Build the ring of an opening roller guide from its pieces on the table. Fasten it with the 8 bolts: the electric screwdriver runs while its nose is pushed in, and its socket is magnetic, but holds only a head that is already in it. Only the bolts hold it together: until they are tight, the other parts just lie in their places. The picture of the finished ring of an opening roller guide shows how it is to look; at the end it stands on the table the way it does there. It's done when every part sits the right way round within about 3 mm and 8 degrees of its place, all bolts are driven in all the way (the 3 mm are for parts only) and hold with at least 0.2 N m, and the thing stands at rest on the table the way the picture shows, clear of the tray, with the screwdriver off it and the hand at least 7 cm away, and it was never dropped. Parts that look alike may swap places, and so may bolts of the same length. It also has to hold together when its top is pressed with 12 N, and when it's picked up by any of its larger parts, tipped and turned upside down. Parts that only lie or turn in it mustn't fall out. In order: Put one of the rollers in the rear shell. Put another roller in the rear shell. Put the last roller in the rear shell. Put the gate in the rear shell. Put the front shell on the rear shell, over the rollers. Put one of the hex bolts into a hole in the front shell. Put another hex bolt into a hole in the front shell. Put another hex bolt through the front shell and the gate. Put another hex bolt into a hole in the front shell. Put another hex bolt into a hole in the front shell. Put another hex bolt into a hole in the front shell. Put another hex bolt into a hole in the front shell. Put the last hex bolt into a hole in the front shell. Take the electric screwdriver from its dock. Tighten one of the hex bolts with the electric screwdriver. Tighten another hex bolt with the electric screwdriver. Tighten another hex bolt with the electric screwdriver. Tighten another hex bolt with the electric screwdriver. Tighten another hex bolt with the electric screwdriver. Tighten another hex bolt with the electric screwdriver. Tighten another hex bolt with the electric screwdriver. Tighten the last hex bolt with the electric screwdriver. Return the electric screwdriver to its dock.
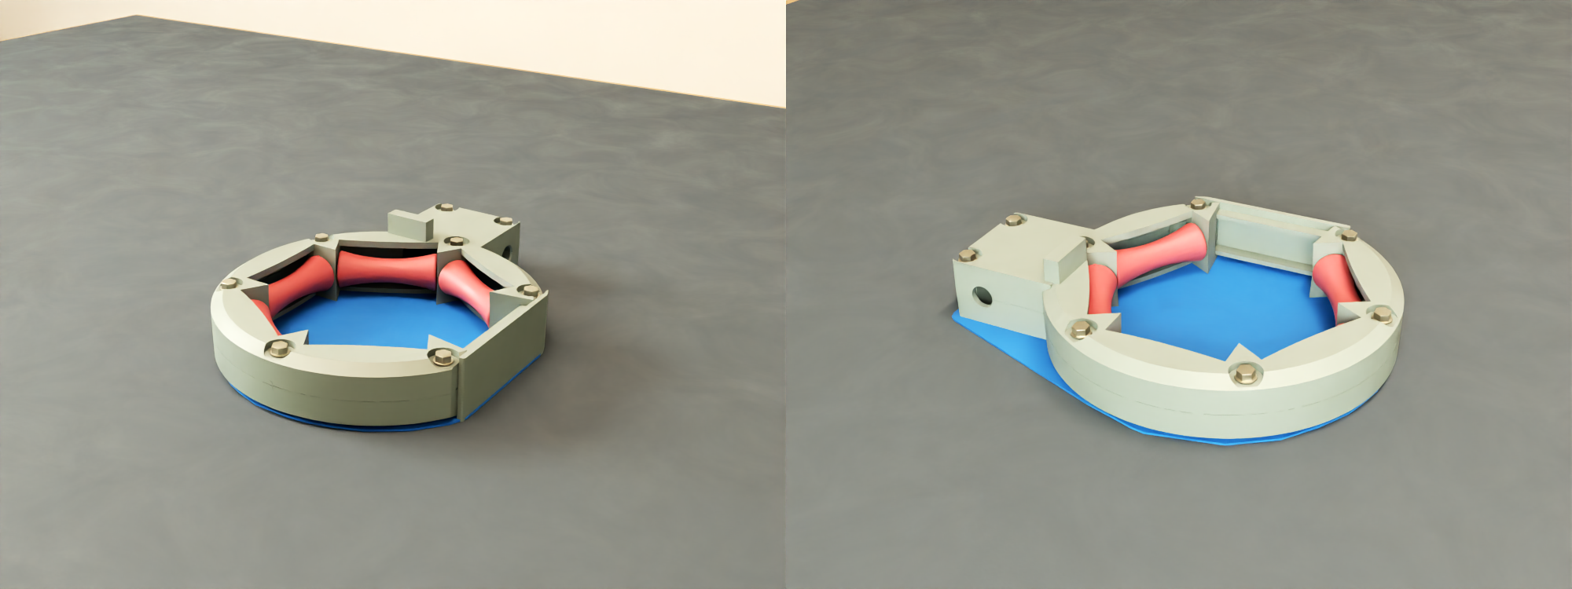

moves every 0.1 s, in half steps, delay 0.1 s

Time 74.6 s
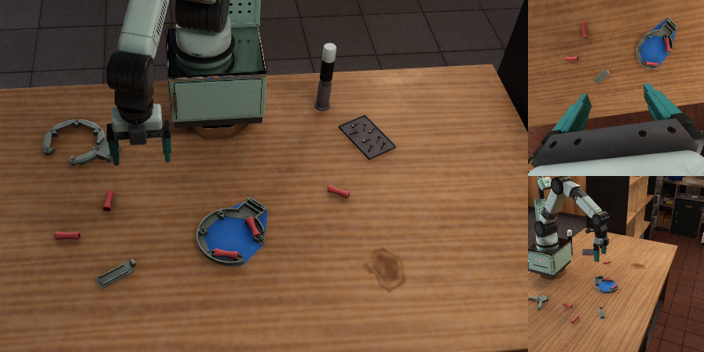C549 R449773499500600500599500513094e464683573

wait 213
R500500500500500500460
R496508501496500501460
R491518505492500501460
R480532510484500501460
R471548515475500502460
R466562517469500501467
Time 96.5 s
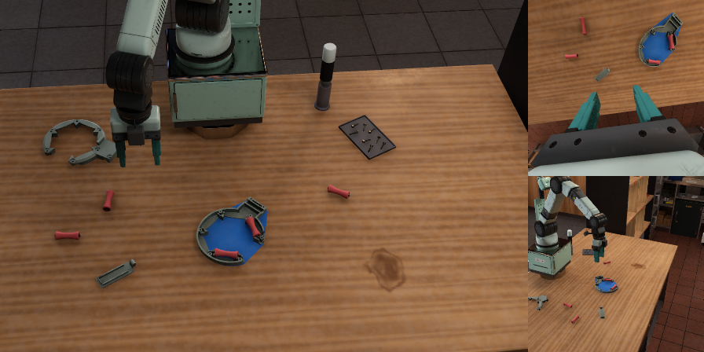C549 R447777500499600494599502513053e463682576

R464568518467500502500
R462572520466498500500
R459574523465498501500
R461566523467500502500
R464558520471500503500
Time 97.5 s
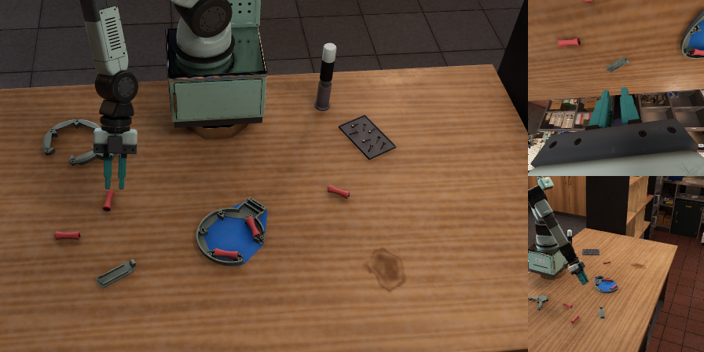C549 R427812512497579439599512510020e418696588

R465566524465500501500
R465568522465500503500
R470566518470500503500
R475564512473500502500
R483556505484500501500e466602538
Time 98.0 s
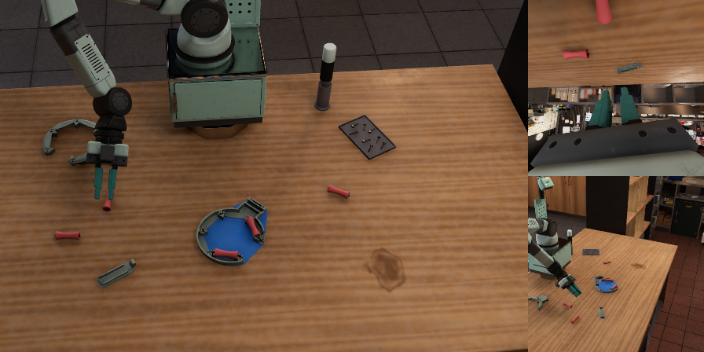C549 R418830517496556417599516505020e388731602

R490550501492500501500
R495534497
R497520497
hold
hold
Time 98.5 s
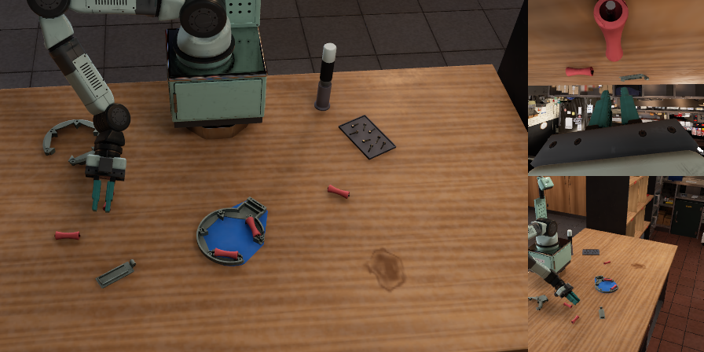C549 R415841518495548413598517504020e383749606

R500500500
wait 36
R500502500
R499508498
R498516494
R498522492
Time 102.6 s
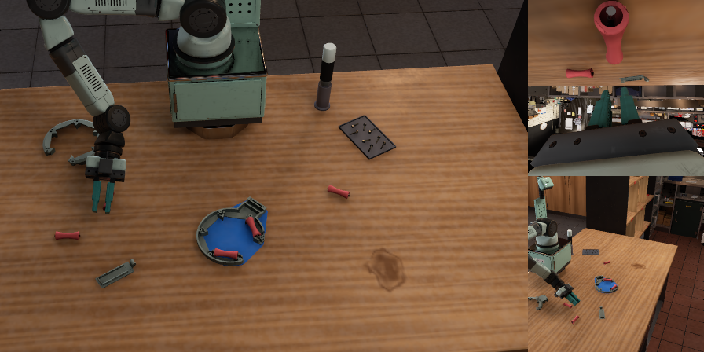C549 R415842517495549413599517504020e383750606

R498526492
R498526492500498500500
R499520492
R500510494
R501504497
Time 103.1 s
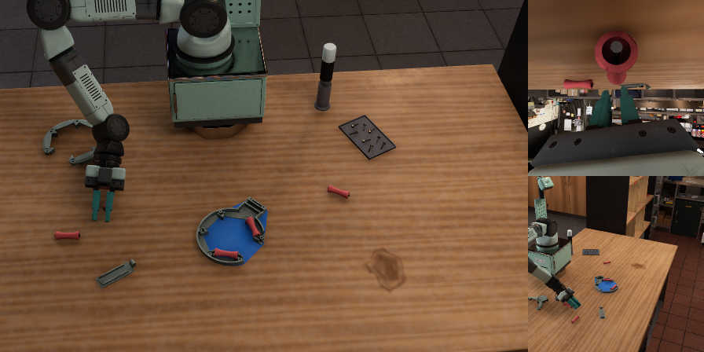C549 R414848515496549413598517505020e383756604

hold
hold
R500500500
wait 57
R500500500500500500504
hold
hold
hold
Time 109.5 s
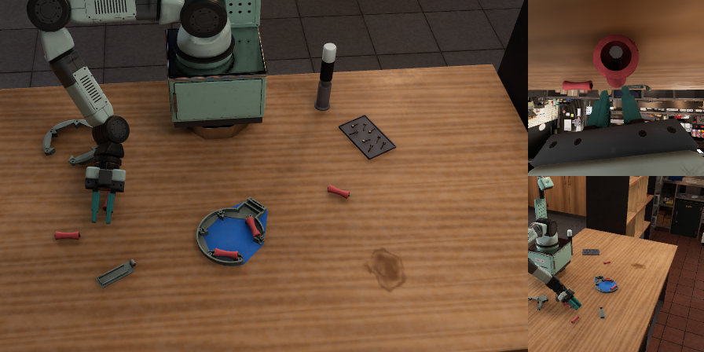C549 R415849515496549413598517505024e383756603

R500496500
R499488503
R498478507504502499500
R499472511508502499500
R502476514516502497500
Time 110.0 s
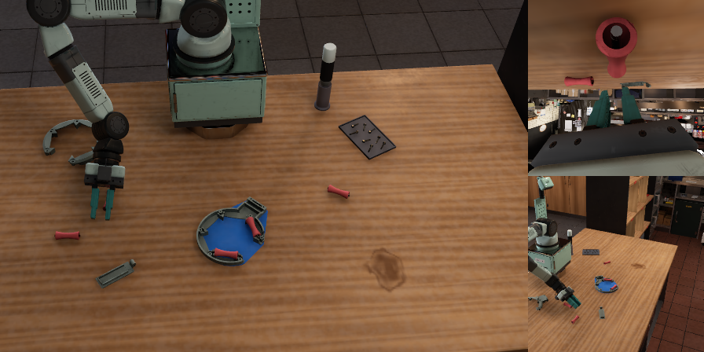C549 R414846516496550414599516504024e383753604

R501484516526504496500
R500494519532504496500
R500500521534504495500e534424456
R501502523536506495500
R501504523536506495500
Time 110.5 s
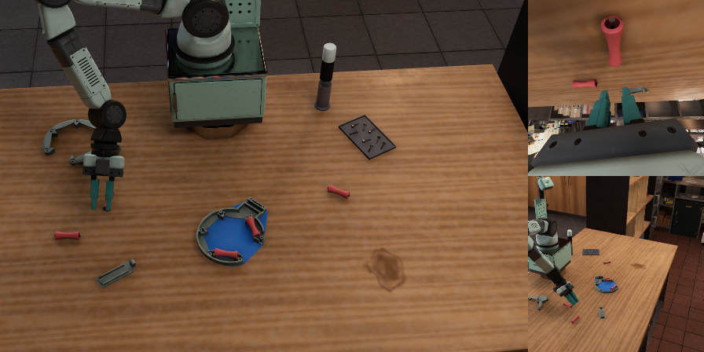C549 R415843521495572430599511505024e389733595

R501504523536506495500
R500502525537506497500
R500500525537506497500
R502500525536506495500
R501500523536506495500
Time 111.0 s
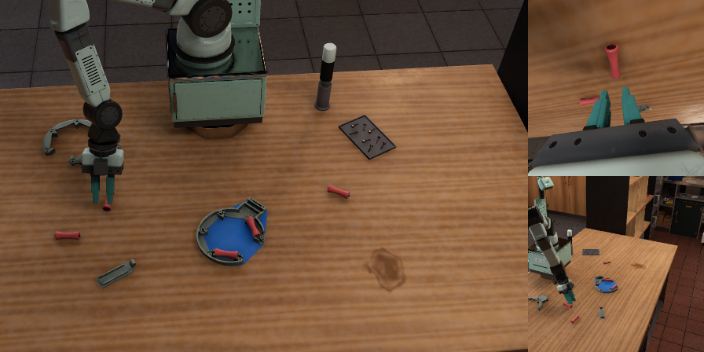C549 R415844528496591458600506502024e405715580

R502500525539504496500
R502502525539504496500
R502504525534506495500
R500508521530506497500
R499518517525504498500
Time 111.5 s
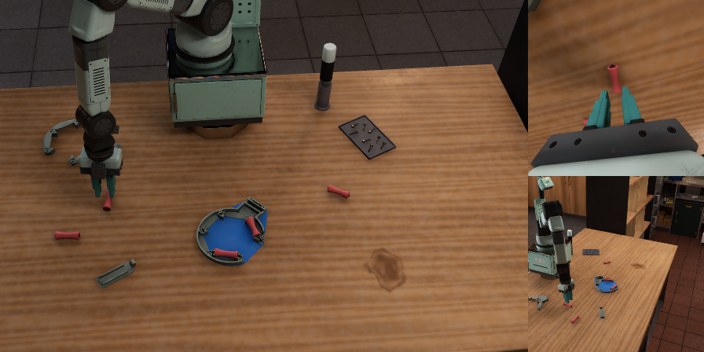C549 R415844535499599490600501498024e426708562

R500522513516502499500
R501520508
R501514504
hold
R500502500
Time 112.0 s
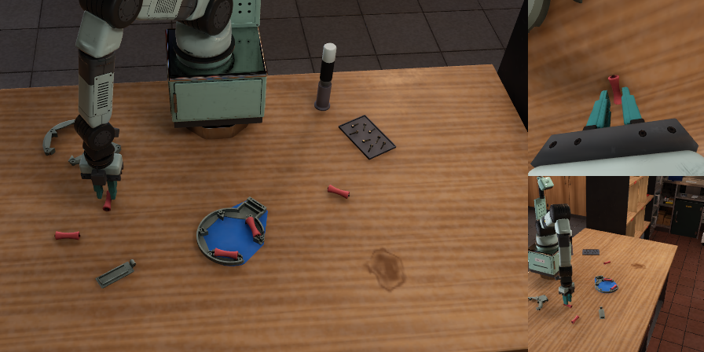C549 R415849537500600500600500496024e432712554

hold
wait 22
R500500500502500499476
R502502499
R502504499500500500500
R504508501
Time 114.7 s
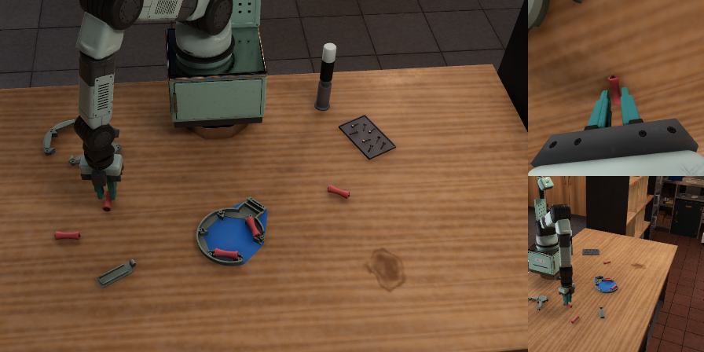C549 R416849537500600500600500496014e432712554

R506510500
R504512499
R502512499
hold
R500504500
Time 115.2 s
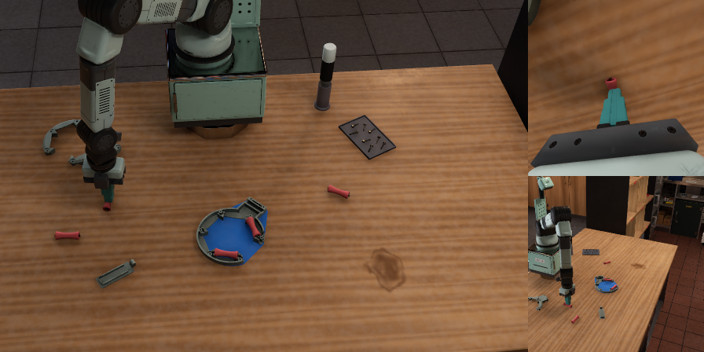C549 R416852537500600500600500496000e432714553

R494504500
R487504500
R482504502
R480504502
R482504502
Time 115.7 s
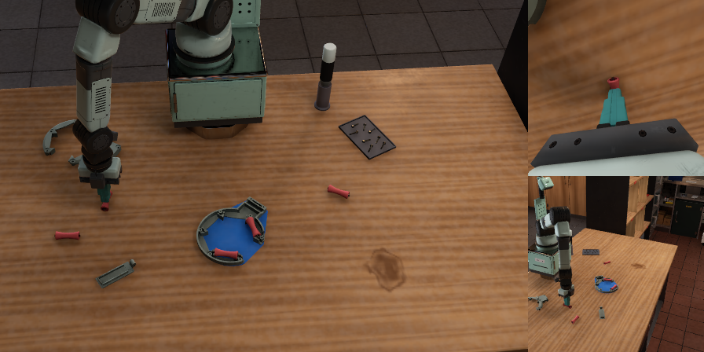C549 R413852537500600500600500496000e430715553

R484504501
R487502500
hold
R504500499
R510498499
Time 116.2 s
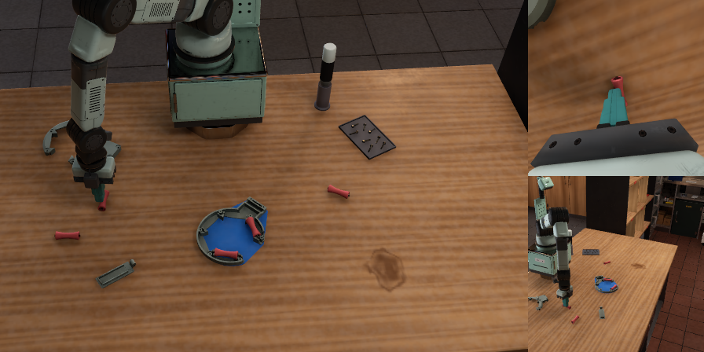C549 R411852537500600500600500496000e428715554

R513500500
R513504500
hold
R501506502
R494506502
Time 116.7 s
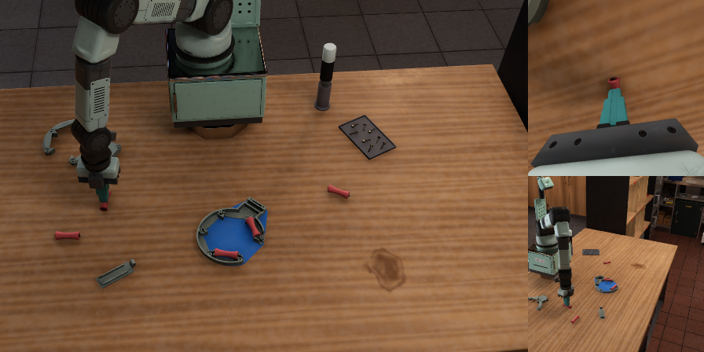C549 R413852537500600500600500496000e430715554

R488506502
R482504502
R480506502
R484506501
R484506501
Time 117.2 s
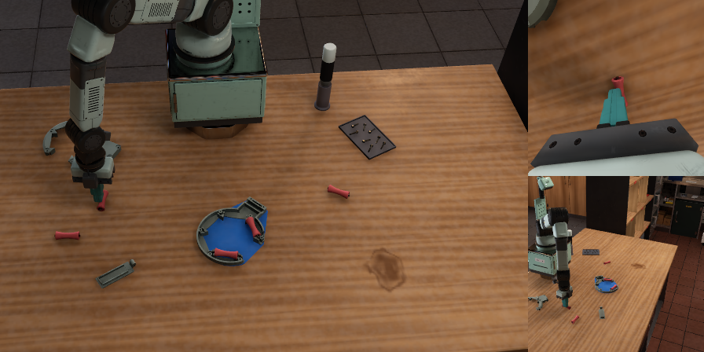C549 R409852537500600500600500496000e428716555

R488504502
R492502501
R500494500
R504488501500500500524
R507484502
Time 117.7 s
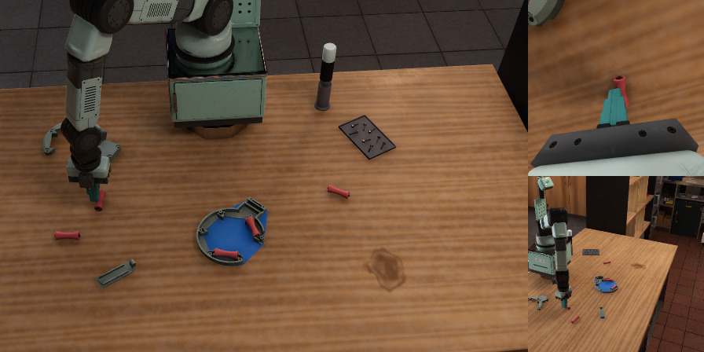C549 R408851537500600500600500496000e427716555

R506486500
R506490498
hold
hold
R500500500
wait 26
R500500500500500500476
R502502499
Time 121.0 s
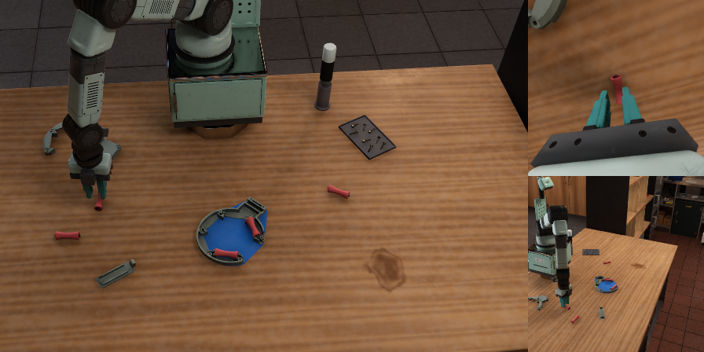C549 R409849537500600500600500496024e428713556

R504504499
R506508500500498500500
R506510500
R506512500
R506512500
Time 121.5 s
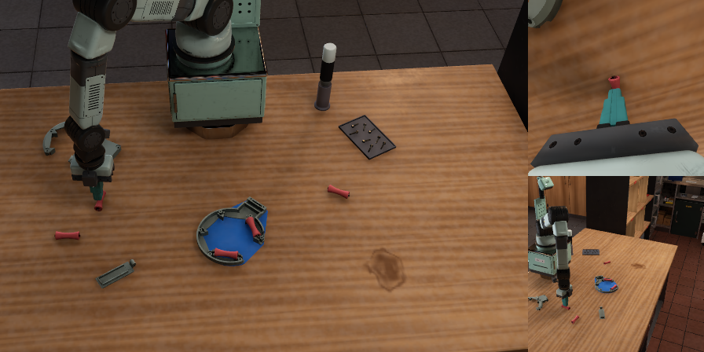C549 R410850537500600500600500497000e428714555

R502508499
R497504499
R491502499
R487502500
R489502499
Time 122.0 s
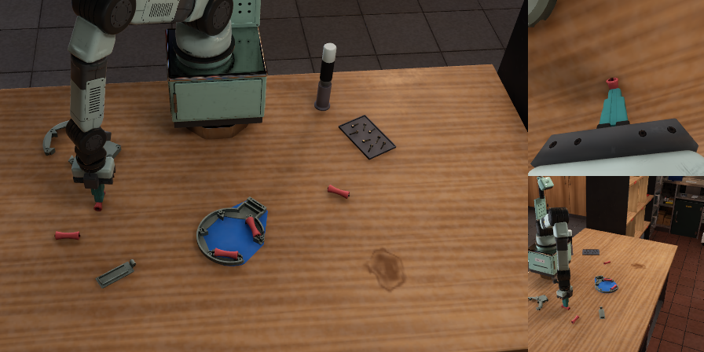C549 R410852537500600500600500497000e428716554

R494500500
R497496499
R500490500500500500524
R502484499
R504484501
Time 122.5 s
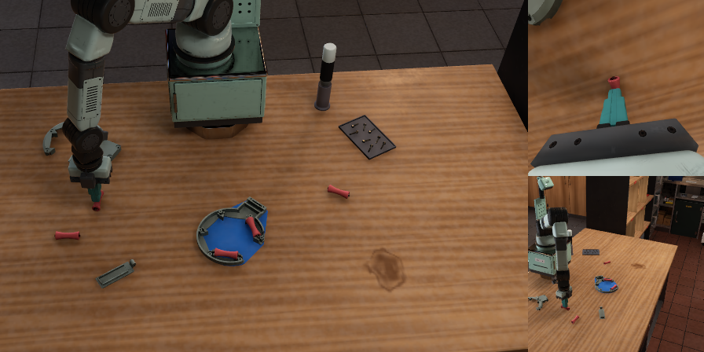C549 R408851537500600500600500497000e427715555

R503490501
R500496500
hold
hold
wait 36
R500504500
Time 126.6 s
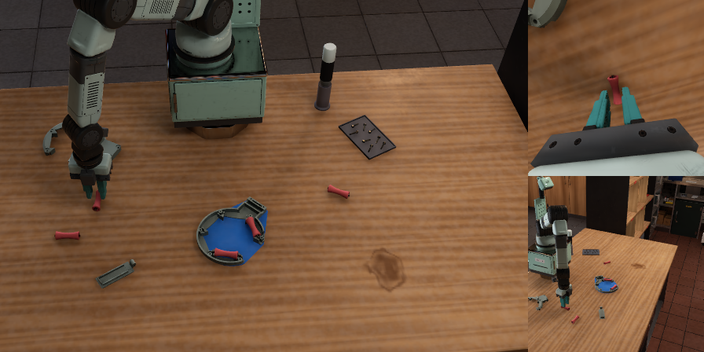C549 R409849537500600500600500497024e429713556

R500510500
R500520500
R499526498499500498500
R499524498
R500518500
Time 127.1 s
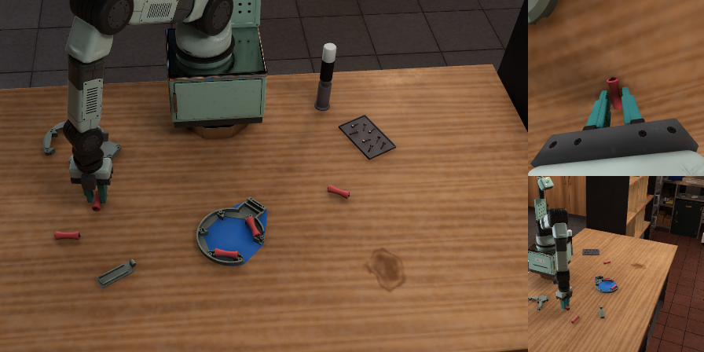C549 R409853537501600500600499497024e427716555

R500512500
hold
hold
R500498500500498500476
hold
R500500500
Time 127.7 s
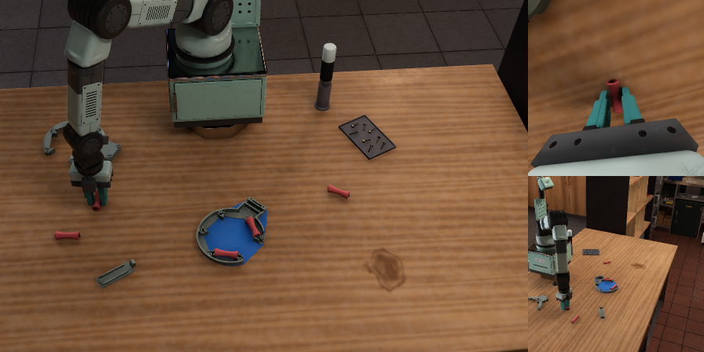C549 R409855537501600500600499498024e425718554

hold
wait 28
R502492499
R508478498
R520462491499496503500
R537448484500492506500
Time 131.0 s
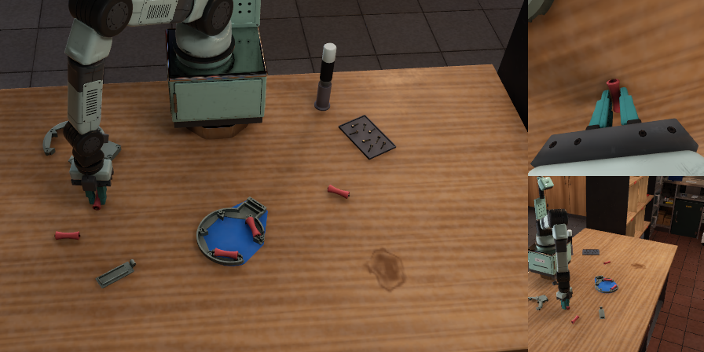C549 R409853536501600500600499498018e427717555

R557446474499490509500
R575458466499488511500
R587476462500486513500
R592488460498486513500
R592494460497486511500
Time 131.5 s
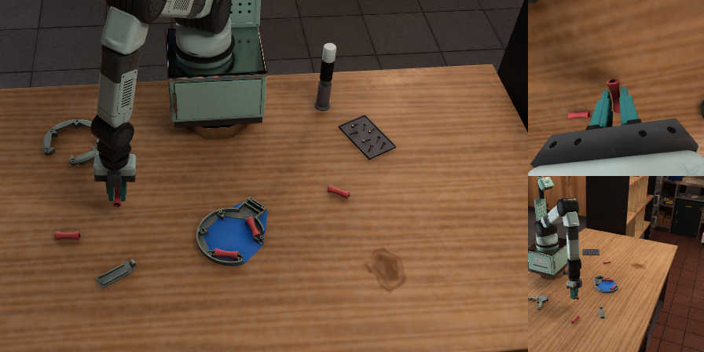C549 R426841529492600498599508508018e449706551

R596496459497484511500
R600498458498484513500
R601500460498486513500
R597502461497486511500e635522503
R599504460497484511500
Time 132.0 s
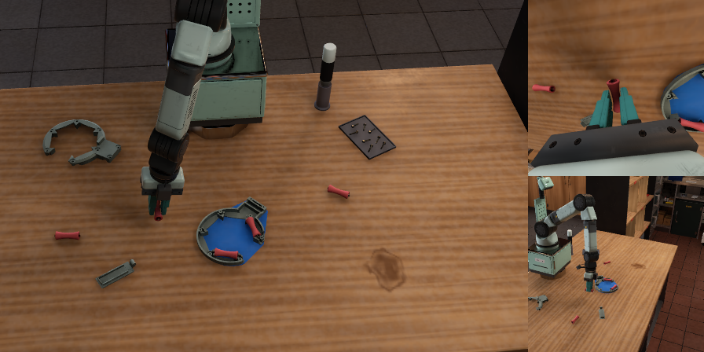C549 R452840517481598494596520522018e482708546

R592508460498484513500
R590516461497486511500
R571528467497490509500
R553538477498492507500
R532536488499494504500
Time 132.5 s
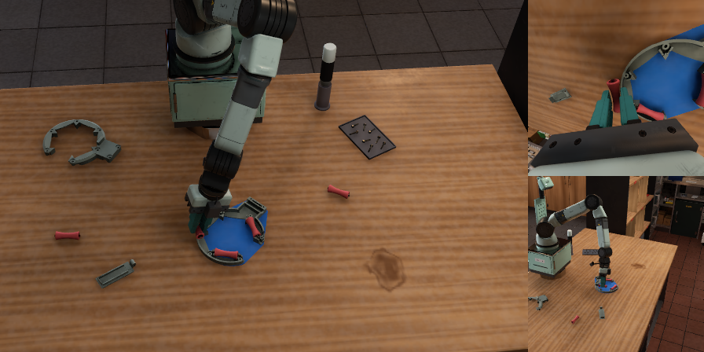C549 R476844507472595489589530533018e514718549

R513526496
R504514499
hold
hold
R500500500
